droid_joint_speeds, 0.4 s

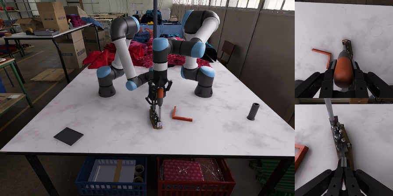R joints 55 26 134 188 125 -133, 348 -10 51, 69 0 -73, -1 -100 0, 0. L joints 30 12 92 104 92 33, 486 24 241, 1 3 -100, 5 -100 -3, 35. Camera 1267 -17 686, -85 -3 -52, -3 100 -1

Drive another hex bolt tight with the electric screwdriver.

[0.00, 0.00, 0.00, 0.00, 0.00, 0.00, 1.00, 0.04, 0.00, 0.01, 0.02, -0.02, -0.54, 0.70]
